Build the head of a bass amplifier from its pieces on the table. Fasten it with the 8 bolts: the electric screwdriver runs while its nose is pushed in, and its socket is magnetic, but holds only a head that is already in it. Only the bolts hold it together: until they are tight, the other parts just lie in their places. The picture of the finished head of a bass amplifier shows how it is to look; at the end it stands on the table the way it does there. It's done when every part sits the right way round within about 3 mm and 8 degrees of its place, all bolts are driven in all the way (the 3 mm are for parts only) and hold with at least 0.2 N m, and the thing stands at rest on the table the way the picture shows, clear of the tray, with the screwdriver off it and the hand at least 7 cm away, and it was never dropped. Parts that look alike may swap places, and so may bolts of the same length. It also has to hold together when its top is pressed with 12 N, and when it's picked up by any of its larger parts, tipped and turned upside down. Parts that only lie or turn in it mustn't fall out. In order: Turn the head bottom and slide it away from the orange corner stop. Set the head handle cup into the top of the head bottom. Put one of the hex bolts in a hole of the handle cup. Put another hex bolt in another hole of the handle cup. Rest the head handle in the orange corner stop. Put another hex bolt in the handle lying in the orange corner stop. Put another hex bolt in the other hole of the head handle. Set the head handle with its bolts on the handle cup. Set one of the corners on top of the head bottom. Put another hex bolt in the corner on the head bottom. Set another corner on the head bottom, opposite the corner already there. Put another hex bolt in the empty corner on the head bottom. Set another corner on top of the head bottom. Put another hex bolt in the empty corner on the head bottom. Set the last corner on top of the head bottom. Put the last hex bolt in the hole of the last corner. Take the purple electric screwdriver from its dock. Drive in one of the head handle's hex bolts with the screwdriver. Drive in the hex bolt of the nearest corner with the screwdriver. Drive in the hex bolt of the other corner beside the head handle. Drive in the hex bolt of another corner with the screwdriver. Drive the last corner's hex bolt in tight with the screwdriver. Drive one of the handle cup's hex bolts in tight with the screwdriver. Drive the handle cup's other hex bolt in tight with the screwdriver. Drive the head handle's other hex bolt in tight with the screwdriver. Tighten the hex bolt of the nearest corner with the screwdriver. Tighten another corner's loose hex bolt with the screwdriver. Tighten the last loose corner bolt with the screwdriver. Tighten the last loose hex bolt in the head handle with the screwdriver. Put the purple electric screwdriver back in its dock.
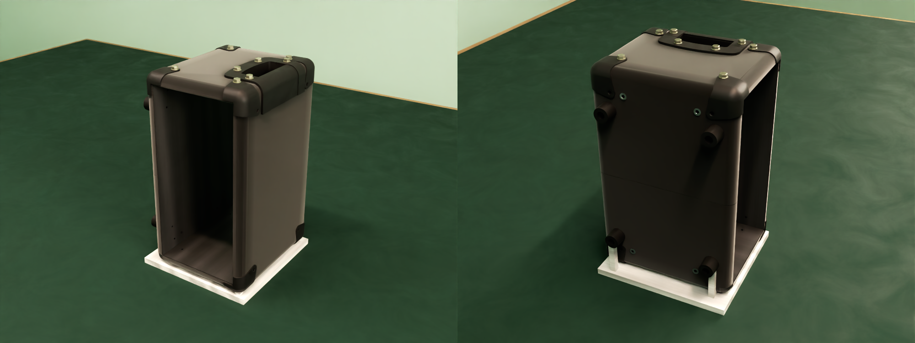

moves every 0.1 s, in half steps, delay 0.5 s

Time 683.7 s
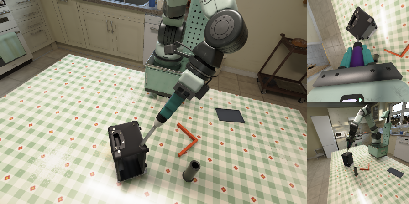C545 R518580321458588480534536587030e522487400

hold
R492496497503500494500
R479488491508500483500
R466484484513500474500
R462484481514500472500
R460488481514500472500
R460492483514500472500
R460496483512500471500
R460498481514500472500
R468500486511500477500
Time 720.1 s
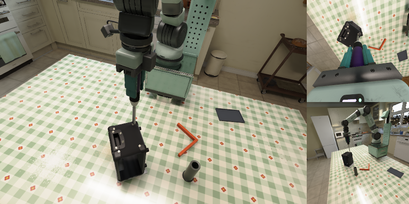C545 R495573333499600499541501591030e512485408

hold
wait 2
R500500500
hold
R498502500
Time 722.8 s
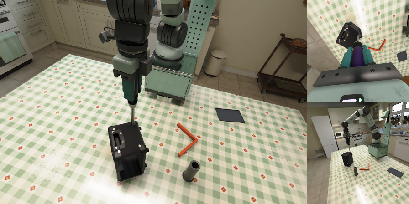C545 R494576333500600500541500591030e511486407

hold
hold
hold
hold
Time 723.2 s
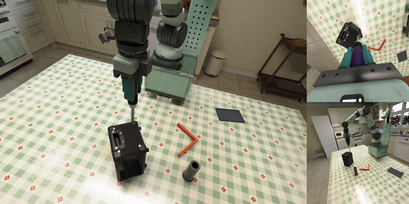C545 R494576333500600500541500591030e511486407

hold
hold
hold
hold
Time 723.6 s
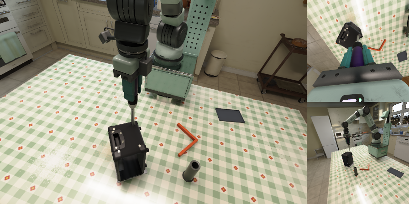C545 R494577333500600500541500591030e511486407

hold
hold
hold
hold
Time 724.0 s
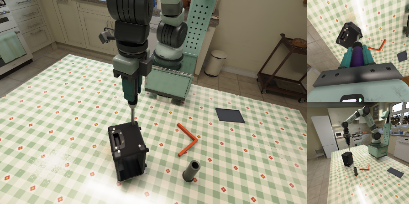C545 R494577333500600500541500591030e511486407

hold
hold
hold
hold
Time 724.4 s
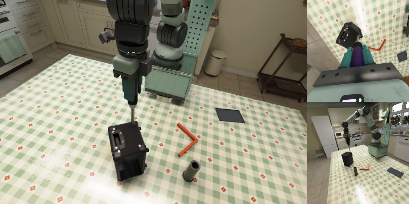C545 R494577333500600500541500591030e511486407

hold
hold
R500510500
R500516500
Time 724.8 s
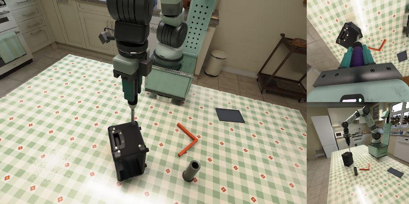C545 R494577333500600500541500591030e511486407

R500518500
R500518502
R500520502
R500522502
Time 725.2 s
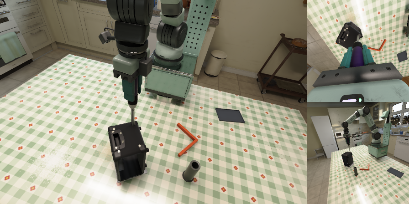C545 R494577333500600500541500591030e511486407

R500524502
hold
hold
hold
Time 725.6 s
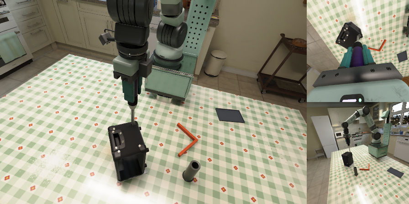C545 R494577333500600500541500591030e511486406

R500524502
hold
hold
hold
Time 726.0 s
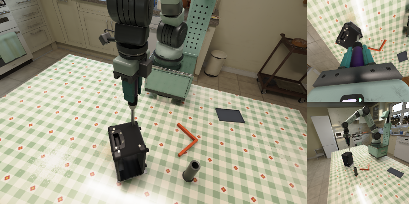C545 R494578333500600500541500591030e511486406

hold
hold
hold
hold
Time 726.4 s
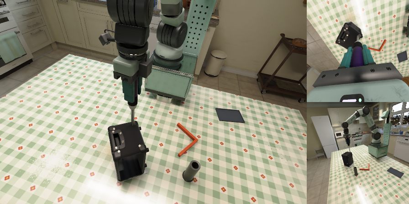C545 R494578333500600500540500591030e511486406

hold
hold
hold
hold
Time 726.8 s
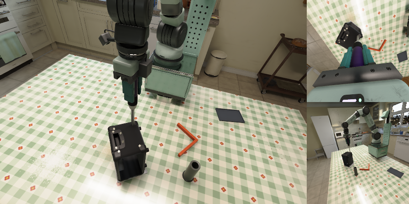C545 R494578333501600500541500591030e511486406

hold
hold
hold
hold
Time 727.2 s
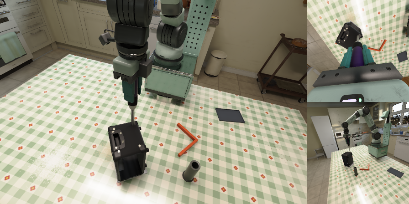C545 R494578333500600500541500591030e511486406

hold
hold
hold
hold
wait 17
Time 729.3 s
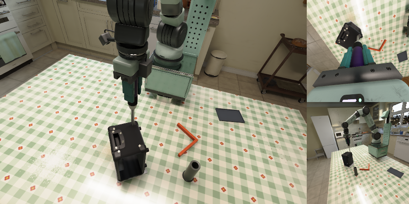C545 R494578333500600500541500591030e511486406

hold
hold
hold
hold
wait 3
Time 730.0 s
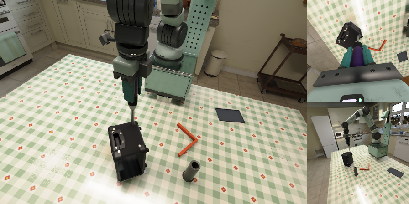C545 R494578333500600500541500591030e511486406

hold
hold
hold
hold
